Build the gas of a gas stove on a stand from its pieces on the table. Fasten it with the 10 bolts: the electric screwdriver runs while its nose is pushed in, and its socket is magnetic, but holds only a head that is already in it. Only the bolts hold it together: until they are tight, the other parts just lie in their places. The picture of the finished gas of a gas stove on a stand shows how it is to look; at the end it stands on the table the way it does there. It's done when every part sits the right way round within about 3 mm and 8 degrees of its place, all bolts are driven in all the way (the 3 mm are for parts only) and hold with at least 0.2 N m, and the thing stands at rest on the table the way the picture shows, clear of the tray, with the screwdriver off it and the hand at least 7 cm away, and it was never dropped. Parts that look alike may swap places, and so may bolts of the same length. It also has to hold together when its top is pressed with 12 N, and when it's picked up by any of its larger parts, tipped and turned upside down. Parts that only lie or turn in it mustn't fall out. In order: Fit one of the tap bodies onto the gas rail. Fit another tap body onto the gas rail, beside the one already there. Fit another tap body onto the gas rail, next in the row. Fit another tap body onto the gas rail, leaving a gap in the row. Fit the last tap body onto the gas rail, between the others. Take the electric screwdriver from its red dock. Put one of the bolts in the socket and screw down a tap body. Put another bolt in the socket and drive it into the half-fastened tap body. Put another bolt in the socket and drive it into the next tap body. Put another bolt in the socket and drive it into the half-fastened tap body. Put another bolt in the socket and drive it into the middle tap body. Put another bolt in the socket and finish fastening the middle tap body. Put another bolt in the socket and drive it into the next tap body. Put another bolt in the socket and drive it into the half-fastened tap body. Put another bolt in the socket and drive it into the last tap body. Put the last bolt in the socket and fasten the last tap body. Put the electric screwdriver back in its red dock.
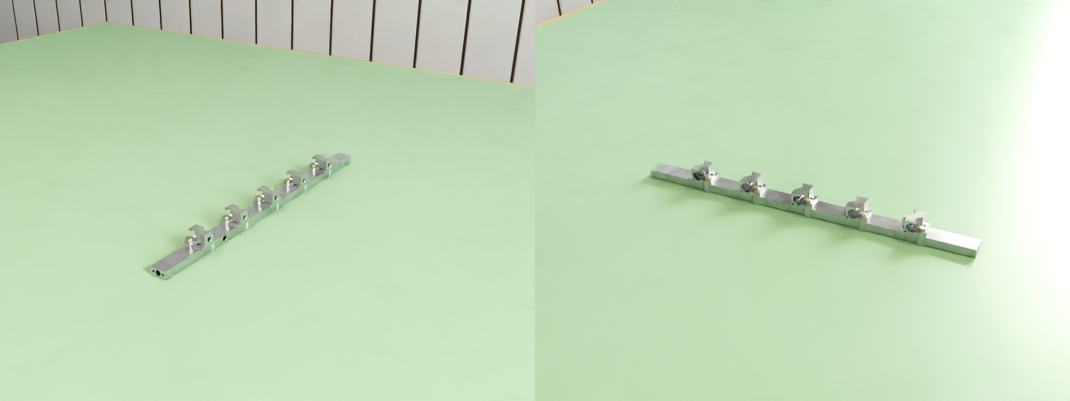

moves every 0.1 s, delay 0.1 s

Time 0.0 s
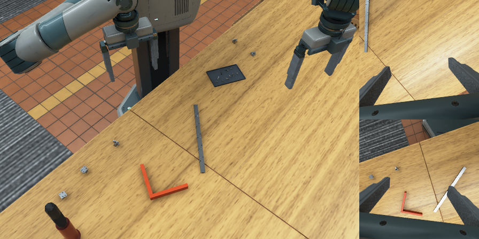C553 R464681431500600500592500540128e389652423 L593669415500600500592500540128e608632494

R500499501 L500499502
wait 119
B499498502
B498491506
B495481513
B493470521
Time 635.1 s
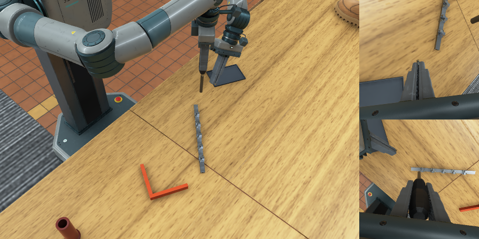C553 R519692452500600500498500400028e449638406 L533741479468583454419451468002e543657590

L487489474465524496500
L487489475464522495500
L487489475463520494500
L488489476462518493500
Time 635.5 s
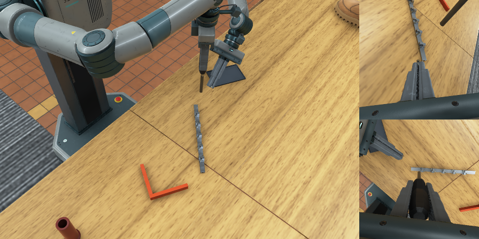C553 R519692452500600500498500400028e449638406 L529738471456564437414450508002e542668593

L489489475461516492500
L489488475460515491500
L488488475460513490500
L489488476462510490500
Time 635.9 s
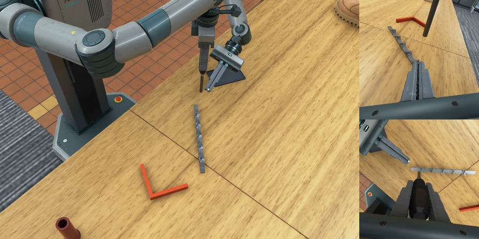C553 R519692452500600500498500400028e449638406 L526735464448541425415467541002e539683594

L489488477466507491500
L489488479472505492500e489538485
L489488482478503494500
L491490486486502496500
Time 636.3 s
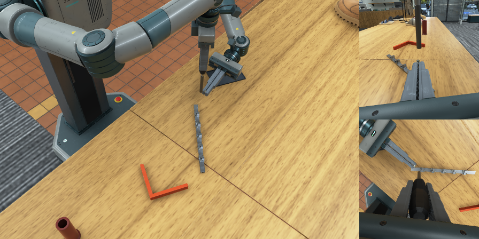C553 R519692452500600500498500400028e449638406 L523732457444519419417492555002e535698590

L492492490
hold
hold
hold
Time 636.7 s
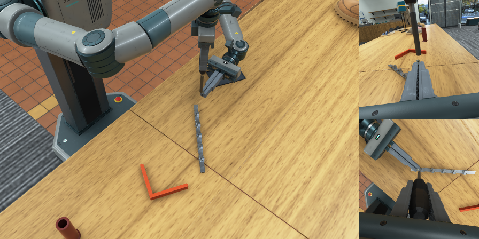C553 R519692452500600500498500400028e449638406 L521730454444513418418499557002e534702588

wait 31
L496498498499500500500
L493497497
L492496496
L493495497499500500500
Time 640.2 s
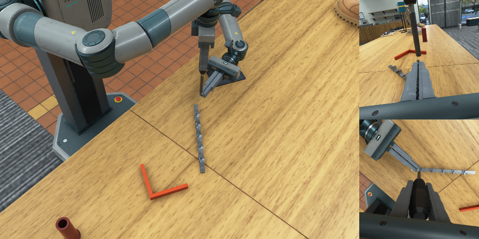C553 R519692452500600500498500400028e449638406 L521730453444512418418499557002e534702588

hold
L497496500
hold
hold
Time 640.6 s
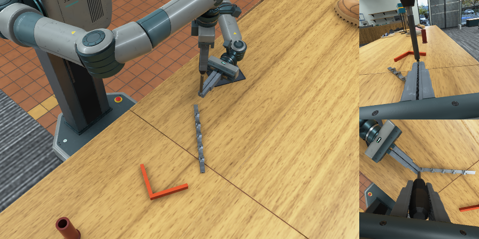C553 R519692452500600500498500400028e449638406 L519729453444511418418500557002e533703587

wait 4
R497499500
R497500501
R496501501
R497501501
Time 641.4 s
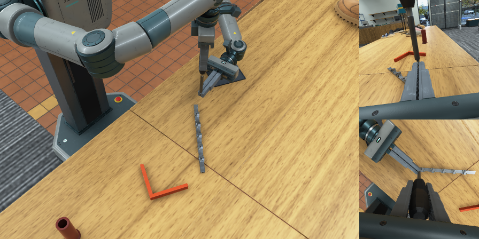C553 R519692452500600500498500400028e449638406 L519729453444511418418500557002e533702588

R499501501
R500501500
R499501502
R498500502
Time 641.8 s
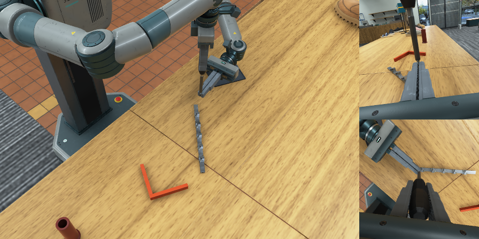C553 R519692453500600500498500400028e449638406 L519729453444512418418500557002e533702588

R499499502
R500499501
hold
R499500501500497500500
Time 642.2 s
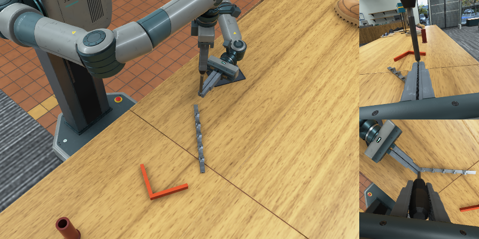C553 R519692453500600500498500400028e449638406 L519729453444512418418500557002e534702588

R499500500500490500500
R498499500500482500500
R499499500500476499500
R498499500500474499500
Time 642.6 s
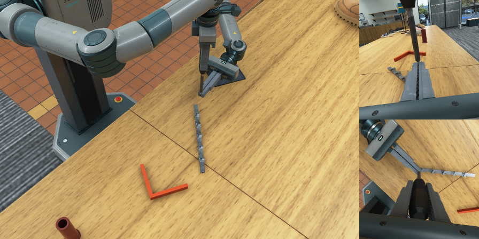C553 R519692453499600500505500400028e450639407 L519729453444512418418500557002e534702588

R498499500500473499500
R497499500500473500500
R498499500500473500500
R498499499500473500500
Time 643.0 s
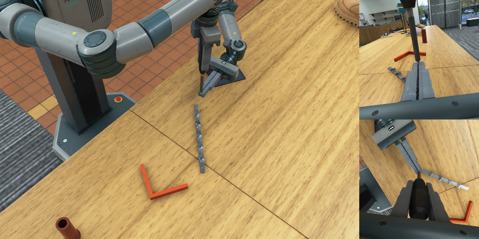C553 R519692453500600500533500405028e450639406 L519729453444512418418500557002e534702588

R499500499500473500500
R500499499500472500500
R500499500500472500500
R499499501500473500500
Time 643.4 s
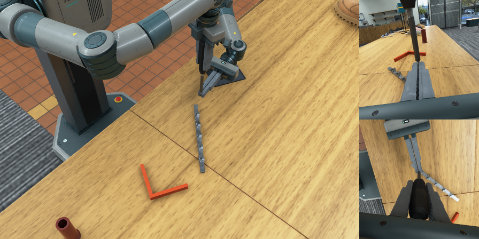C553 R519692453500600500558500419028e450640406 L519729453444512418418500557002e534702588

R498499501500473499500
R498498501500473499500
R498498500500473500500
R499499499501476500500
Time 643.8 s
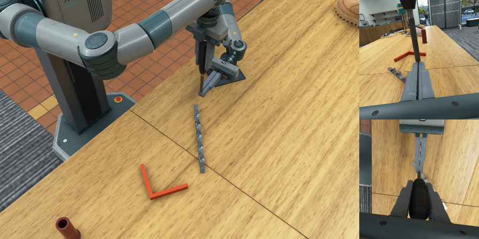C553 R520692453500600500579500439028e450640407 L519729453444511418418500557001e533702588

R499499499500483500500
hold
hold
hold
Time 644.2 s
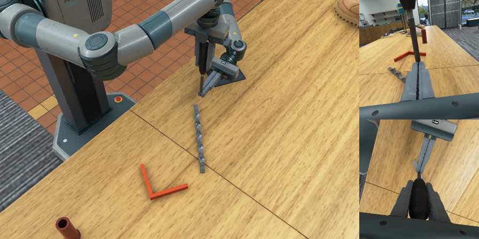C553 R520693453499600500590501457028e450641407 L519729453444511418418500557002e533702588

hold
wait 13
L499499500500500500515
L499499500500500500509
hold
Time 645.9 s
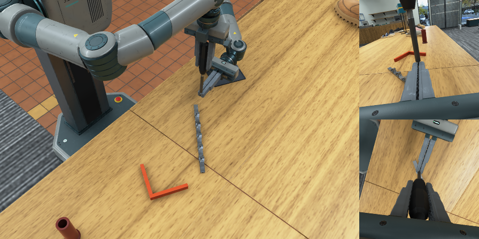C553 R520693453499600500591501458028e450641407 L519729453444511418418500557007e534702588

hold
hold
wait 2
L499499501
L501499503
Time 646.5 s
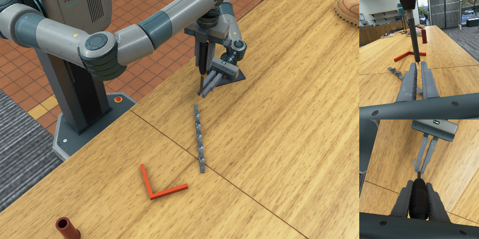C553 R520693453500600500591500458028e450641407 L520729453444511418418500557011e533702588

L504501505501501499500
L508503506502503498500
R498497500 L510506502505506495500
R498496499 L511509496507510492500
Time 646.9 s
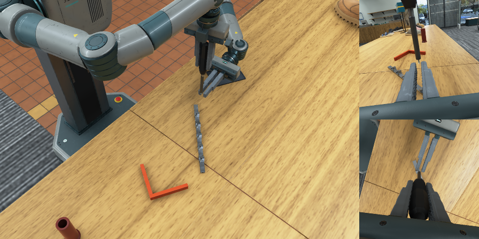C553 R520693453500600500591500458028e450641407 L521730454443513419418500558011e534702588

R496500497 L509513484510513489500
R495506496 L505516471512516487503
R494519495 L499517460513518485500
R493531496 L493516452514519485493
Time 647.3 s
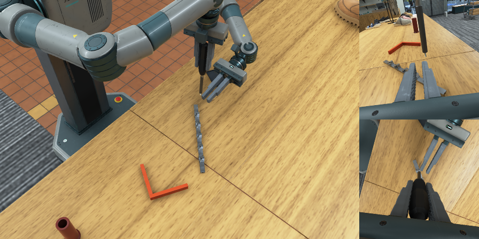C553 R519693452500600500591500458028e450641406 L524734449434526429427502568014e538698577

R494542496 L487515447513518485500
R495548496 L483514445512516487495e500480406
R496545497 L482515449510514488500
R498537498 L483515456508511491500
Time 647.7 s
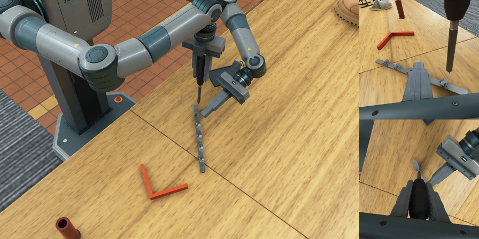C553 R518706451499600500591500458028e449648403 L521739433427544447442501581000e541693551

R498526499 L486515467505508493500
R499515501 L490514478
R499508501 L493512488502502497500
L496509494
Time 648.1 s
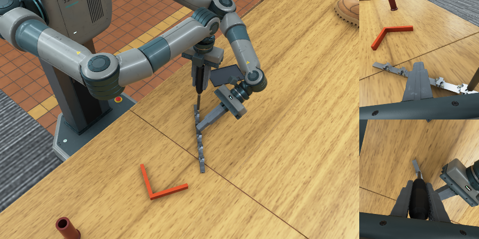C553 R518715450500600500591500458028e449654402 L517744423426552457449500586000e538691532

hold
hold
L499500499
hold
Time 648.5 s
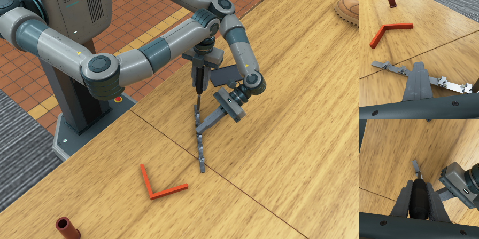C553 R518716451500600500591500458028e449655402 L517746422427553457449499586000e537691529

hold
hold
hold
hold
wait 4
